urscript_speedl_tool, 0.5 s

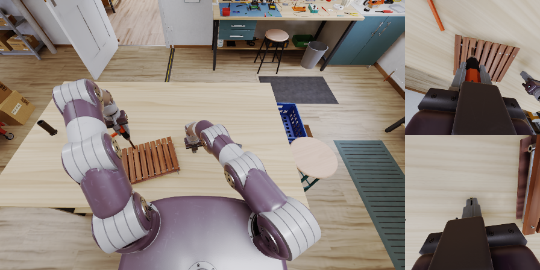R -49 918 496, 0 100 0, -98 0 -20, 2. L -398 716 494, 1 100 -2, 95 0 32, 31. Base. Camera 1709, 0 83 55, 100 0 0

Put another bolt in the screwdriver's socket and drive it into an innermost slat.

speedl(in_tool([0.001, 0.001, -0.056, 0.00, 0.00, 0.00]), a=5) # right
rq_move(255) # right
speedl(in_tool([0.000, 0.000, 0.000, 0.00, 0.00, 0.00]), a=5) # left
rq_move(255) # left
set_base([0.000, 0.000, 0.000])
